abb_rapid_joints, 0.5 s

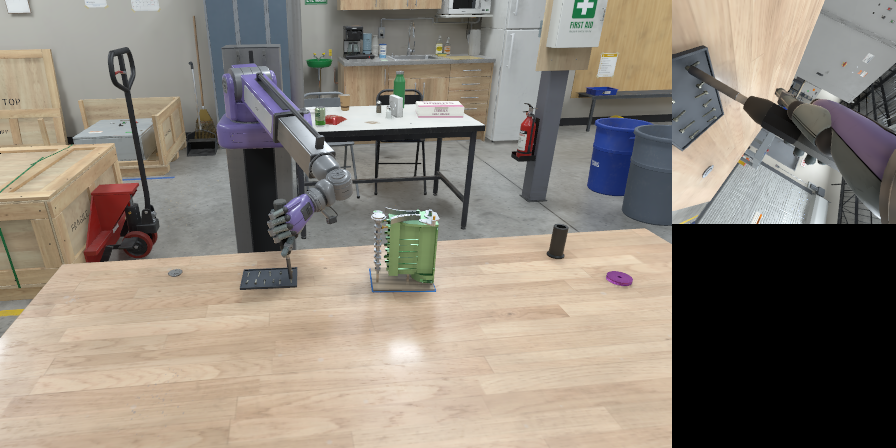R joints -24 75 214 -74 -79 20, 746 75 150, -14 -94 -32, 99 -12 -8, 0, tips 65 96 79, 22 48 91, 5 39 86, -11 35 81, -28 43 77. Torso joints 679. Base. Camera 1829 171 659, -91 7 -42, 8 100 -1
MoveAbsJ [-23.8,74.9,213.9,-74.4,-79.2,20.0], vmax, fine, tool0;
g_MoveTo 0.0;
Set_thumb [65.2,96.0,79.1];
Set_index [21.5,48.0,90.9];
Set_middle [5.1,38.6,86.1];
Set_ring [-10.8,35.4,81.2];
Set_little [-28.3,43.0,77.2];
Set_torso [678.7];
Set_base [0.0,0.0,0.0];

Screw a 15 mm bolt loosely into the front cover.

MoveAbsJ [-23.6,74.7,214.8,-74.2,-78.9,20.3], vmax, fine, tool0;
Set_thumb [64.4,95.3,80.1];
Set_index [21.6,46.6,87.7];
Set_middle [5.1,37.4,80.9];
Set_ring [-10.9,35.0,77.7];
Set_little [-28.3,43.0,76.7];
Set_base [-0.2,-0.2,0.0];
